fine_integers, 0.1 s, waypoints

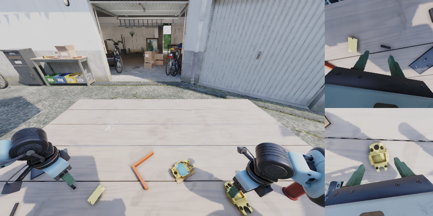R 375 -308 68, 0 0 -100, 26 -97 0, 84. L 404 380 102, -1 0 -100, 40 91 0, 55. Base. Camera 204 0 567, 83 0 -56, 0 -100 0
37463,-30815,6845,-31133,-4152,24,8374,40402,37952,10172,-6463,-30670,23,5507,0,0,0

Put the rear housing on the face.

37474,-30816,6910,-31132,-3968,1,8374,40512,40522,6559,-6644,-30713,-53,5507,0,106,-1
